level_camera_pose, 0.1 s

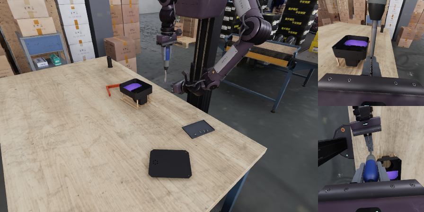R 44 324 975, 0 100 0, -72 0 -69, 30. L 54 487 967, -74 22 64, 66 0 75, 2. Base. Camera 1394, 1 55 83, 100 -1 0
R511581494500600500428500431030 L513622492426522564566500575002 B500500500

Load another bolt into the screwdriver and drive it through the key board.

R511581494500600500418500443000 L513622492426522564566500576000
